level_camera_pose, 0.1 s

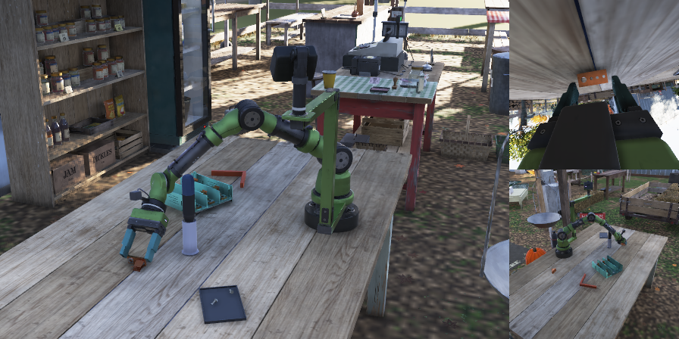R -310 739 1428, -24 67 -70, 94 0 -33, 64. Camera 771, 0 33 94, 100 -1 0
R422685607476567430594500467064

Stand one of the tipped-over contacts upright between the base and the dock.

R422687607
